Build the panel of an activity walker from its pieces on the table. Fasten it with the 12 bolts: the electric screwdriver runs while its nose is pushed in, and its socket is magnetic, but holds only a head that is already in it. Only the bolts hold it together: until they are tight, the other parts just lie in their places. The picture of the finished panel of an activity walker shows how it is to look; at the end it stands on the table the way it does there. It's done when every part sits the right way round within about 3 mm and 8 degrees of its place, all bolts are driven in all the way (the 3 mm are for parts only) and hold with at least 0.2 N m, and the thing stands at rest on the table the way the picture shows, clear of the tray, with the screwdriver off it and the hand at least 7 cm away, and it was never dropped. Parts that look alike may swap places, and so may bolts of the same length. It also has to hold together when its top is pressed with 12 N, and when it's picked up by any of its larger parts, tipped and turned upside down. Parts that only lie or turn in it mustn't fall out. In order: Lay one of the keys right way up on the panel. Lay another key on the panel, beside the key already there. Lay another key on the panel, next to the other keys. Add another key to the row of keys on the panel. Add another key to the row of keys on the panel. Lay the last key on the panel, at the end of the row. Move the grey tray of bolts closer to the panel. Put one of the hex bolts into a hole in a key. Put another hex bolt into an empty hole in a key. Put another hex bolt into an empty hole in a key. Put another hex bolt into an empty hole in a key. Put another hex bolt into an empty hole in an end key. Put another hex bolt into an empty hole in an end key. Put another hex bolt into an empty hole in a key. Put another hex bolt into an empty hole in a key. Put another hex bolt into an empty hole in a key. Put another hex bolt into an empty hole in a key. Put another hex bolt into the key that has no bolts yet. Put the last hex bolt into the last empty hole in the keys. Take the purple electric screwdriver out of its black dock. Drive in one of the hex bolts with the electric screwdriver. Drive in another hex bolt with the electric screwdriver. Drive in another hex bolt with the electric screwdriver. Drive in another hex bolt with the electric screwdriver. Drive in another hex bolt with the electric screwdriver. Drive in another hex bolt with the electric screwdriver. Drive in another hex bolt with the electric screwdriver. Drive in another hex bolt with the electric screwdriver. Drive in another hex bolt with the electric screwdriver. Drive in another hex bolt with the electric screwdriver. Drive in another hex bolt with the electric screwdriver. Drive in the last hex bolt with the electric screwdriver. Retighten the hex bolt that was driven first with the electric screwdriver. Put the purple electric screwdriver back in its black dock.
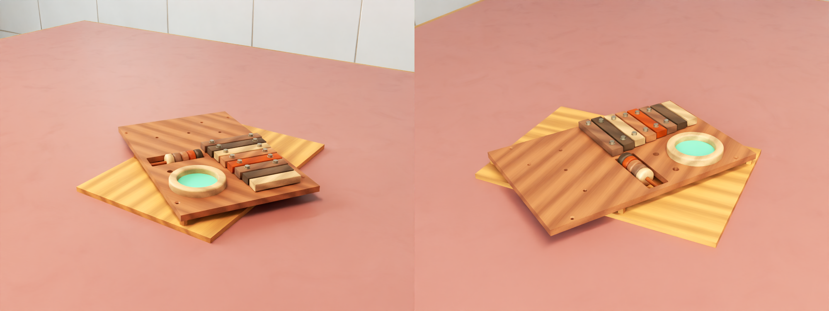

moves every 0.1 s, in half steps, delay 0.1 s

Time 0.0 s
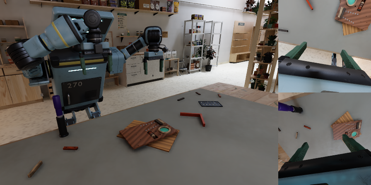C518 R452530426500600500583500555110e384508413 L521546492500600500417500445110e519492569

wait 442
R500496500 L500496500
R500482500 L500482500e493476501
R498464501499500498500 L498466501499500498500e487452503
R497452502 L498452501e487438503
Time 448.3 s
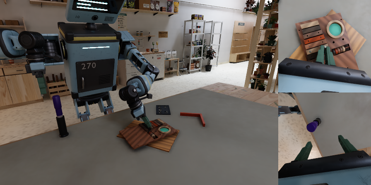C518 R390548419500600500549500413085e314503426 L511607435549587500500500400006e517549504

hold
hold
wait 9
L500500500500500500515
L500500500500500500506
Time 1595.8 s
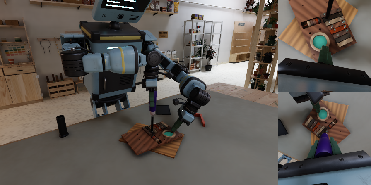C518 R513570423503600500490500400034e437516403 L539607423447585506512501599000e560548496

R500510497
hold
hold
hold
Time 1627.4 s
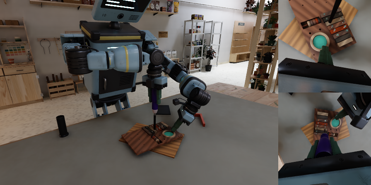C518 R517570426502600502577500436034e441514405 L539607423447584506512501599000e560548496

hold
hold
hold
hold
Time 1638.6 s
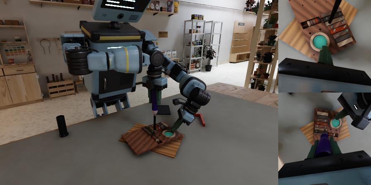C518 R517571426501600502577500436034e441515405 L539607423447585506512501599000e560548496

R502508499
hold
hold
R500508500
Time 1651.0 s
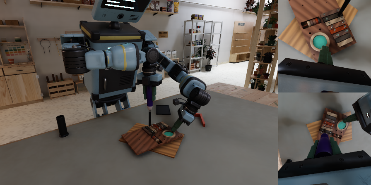C518 R511568433501600503586501450034e439513404 L539607423447584506512501599000e560548496

hold
hold
hold
hold
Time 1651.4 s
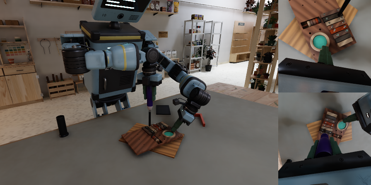C518 R511568433501600503586501450034e439513404 L539607423447584506512501599000e560548496

hold
hold
hold
hold
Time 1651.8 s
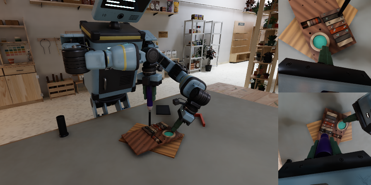C518 R511568433501600503586501450034e439513404 L539607423447584506512501599000e560548496

hold
hold
hold
hold
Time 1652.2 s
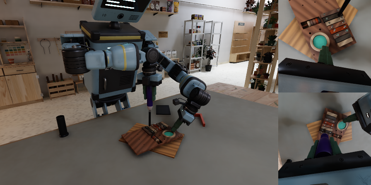C518 R511568433501600503586501450034e439513404 L539607423447584506512501599000e560548496

hold
hold
hold
hold
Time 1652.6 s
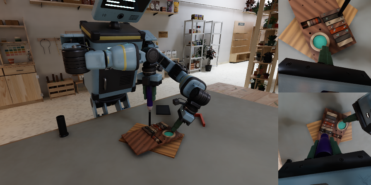C518 R511568433501600503586501450034e439513404 L539607423447584506512501599000e560548496

hold
hold
hold
hold
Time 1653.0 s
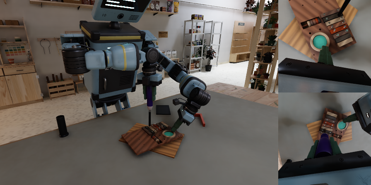C518 R511568433501600503586501450034e439513404 L539607423447584506512501599000e560548496

hold
hold
hold
hold
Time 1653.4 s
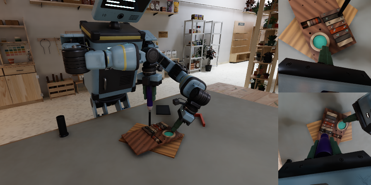C518 R511568433501600503586501450034e439513404 L539607423447584506512501599000e560548496

hold
hold
hold
hold
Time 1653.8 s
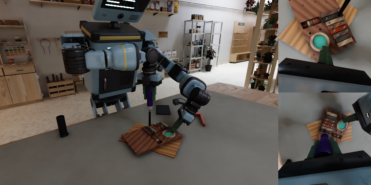C518 R511568433501600503586501450034e439513404 L539607423447584506512501599000e560548496

hold
hold
hold
hold
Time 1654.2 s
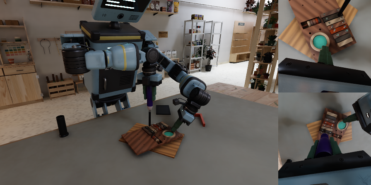C518 R511568433501600503586501450034e439513404 L539607423447584506512501599000e560548496

hold
hold
hold
hold
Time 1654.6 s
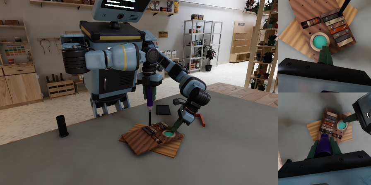C518 R511568433501600503586501450034e439513404 L539607423447584506512501599000e560548496

hold
hold
R501500504
R502500509
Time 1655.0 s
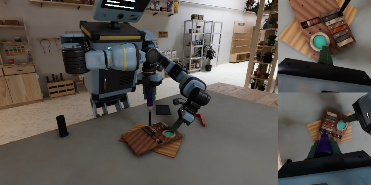C518 R511568433501600503586501450034e439513404 L539607423447584506512501599000e560548496

R503500513
R503500513
R502502509
R501504504
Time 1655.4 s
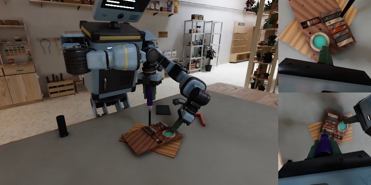C518 R511568436501600502586501450034e440514404 L539607423447584506512501599000e560548496

hold
R502502499
hold
hold
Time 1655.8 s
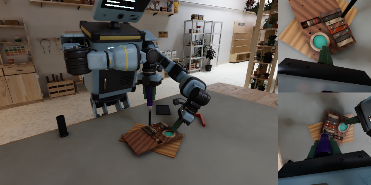C518 R511569437500600503586501450034e440514405 L539607423447584506512501599000e560548496

R502500499
hold
hold
hold
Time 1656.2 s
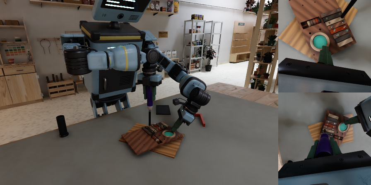C518 R511569437501600503586501450034e440514405 L539607423447584506512501599000e560548496

hold
hold
hold
hold
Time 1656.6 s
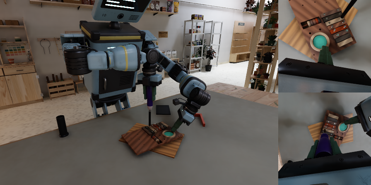C518 R511569437501600503586501450034e440514405 L539607423447584506512501599000e560548496

hold
hold
hold
hold
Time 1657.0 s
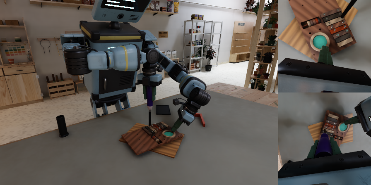C518 R511569437501600503586501450034e440514405 L539607423447584506512501599000e560548496

hold
hold
hold
hold
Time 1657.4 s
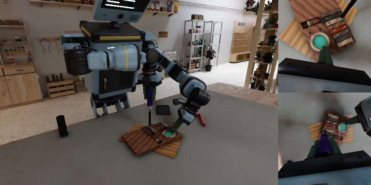C518 R511569437501600503586501450034e440514405 L539607423447584506512501599000e560548496

hold
hold
hold
hold
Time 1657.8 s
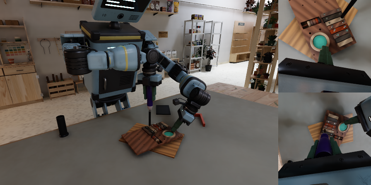C518 R511569437501600503586501450034e440514405 L539607423447584506512501599000e560548496

hold
hold
hold
hold
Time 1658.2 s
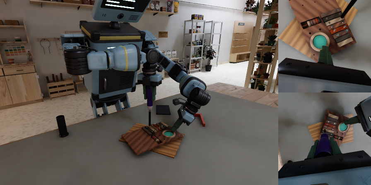C518 R511569437501600503586501450034e440514405 L539607423447584506512501599000e560548496

hold
hold
hold
hold
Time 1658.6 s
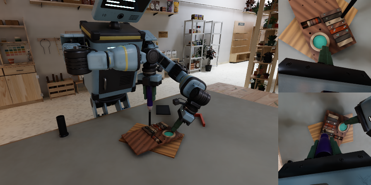C518 R511569437501600503586501450034e440514405 L539607423447584506512501599000e560548496

hold
hold
hold
hold
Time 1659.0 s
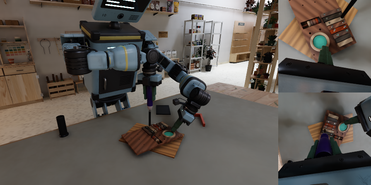C518 R511569437501600503586501450034e440514405 L539607423447584506512501599000e560548496

hold
hold
hold
hold
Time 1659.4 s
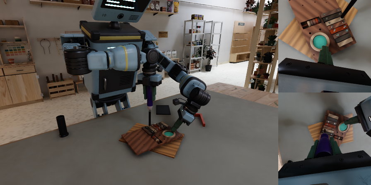C518 R511569437501600503586501450034e440514405 L539607423447584506512501599000e560548496

hold
hold
hold
hold
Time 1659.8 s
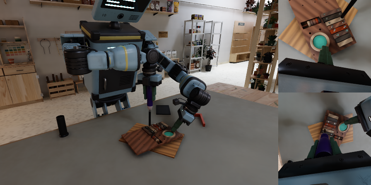C518 R511569437501600503586501450034e440514405 L539607423447584506512501599000e560548496

hold
hold
hold
hold
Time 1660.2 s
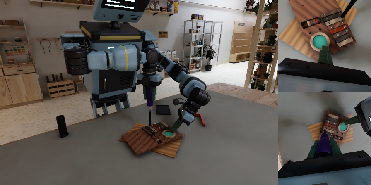C518 R511569437501600503586501450034e440514405 L539607423447584506512501599000e560548496

hold
hold
R502500499
hold
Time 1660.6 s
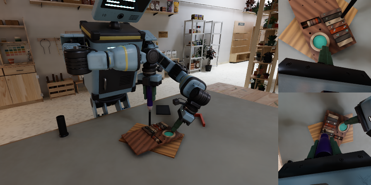C518 R511569437501600503586501450034e440514405 L539607423447584506512501599000e560548496

hold
R500500500
hold
R500502497
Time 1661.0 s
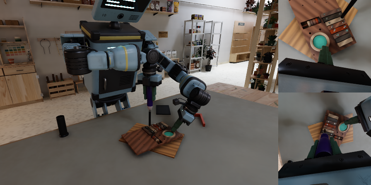C518 R511569437501600503586501450034e440514405 L539607423447584506512501599000e560548496

hold
R502500499
hold
hold
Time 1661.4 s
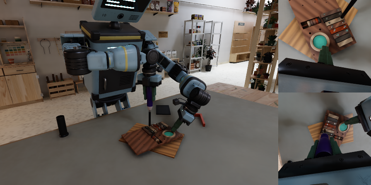C518 R511570437501600503586501450034e440515405 L539607423447584506512501599000e560548496

hold
hold
hold
hold
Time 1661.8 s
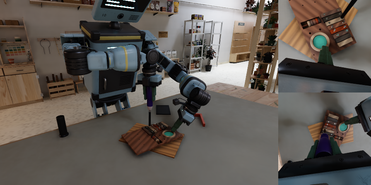C518 R511570437501600503586501450034e440515405 L539607423447584506512501599000e560548496

hold
hold
hold
hold
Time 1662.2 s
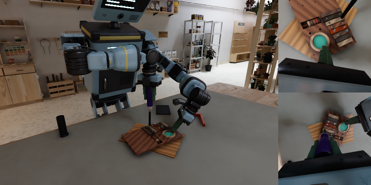C518 R511570437501600503586501450034e440515405 L539607423447584506512501599000e560548496

hold
hold
hold
hold
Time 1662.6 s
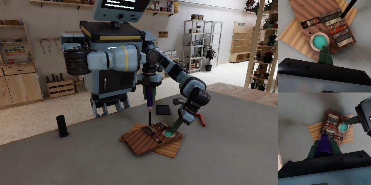C518 R511570437501600503586501450034e440515405 L539607423447584506512501599000e560548496

hold
hold
hold
hold
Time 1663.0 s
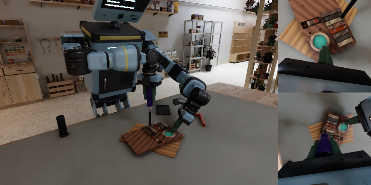C518 R511570437501600503586501450034e440515405 L539607423447584506512501599000e560548496

hold
hold
hold
hold
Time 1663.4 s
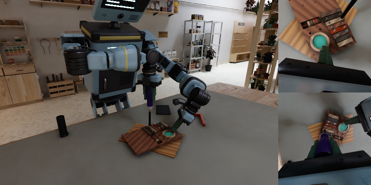C518 R511570437501600503586501450034e440515405 L539607423447584506512501599000e560548496

hold
hold
hold
hold
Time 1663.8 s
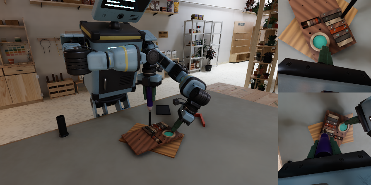C518 R511570437501600503586501450034e440515405 L539607423447584506512501599000e560548496

hold
hold
hold
hold
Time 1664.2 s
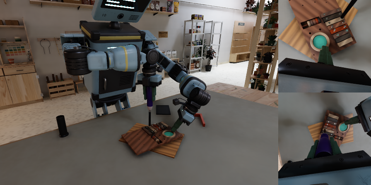C518 R511570437501600503586501450034e440515405 L539607423447584506512501599000e560548496

hold
hold
hold
hold
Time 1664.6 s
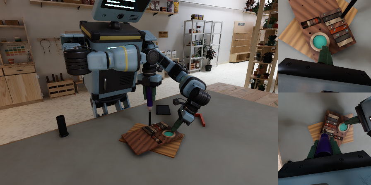C518 R511570437501600503586501450034e440515405 L539607423447584506512501599000e560548496

hold
hold
hold
hold
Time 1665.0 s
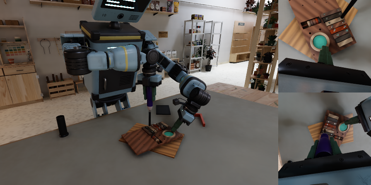C518 R511570437501600503586501450034e440515405 L539607423447584506512501599000e560548496

hold
hold
hold
hold
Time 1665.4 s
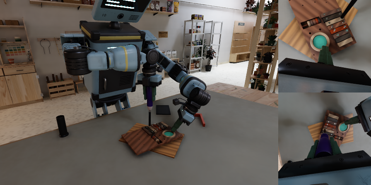C518 R511570437501600503586501450034e440515405 L539607423447584506512501599000e560548496

hold
hold
hold
R502504499
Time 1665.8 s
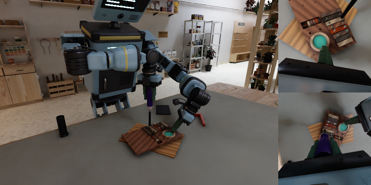C518 R511570437501600503586501450034e440515405 L539607423447584506512501599000e560548496

R502506499
R500508500
R500510500
hold
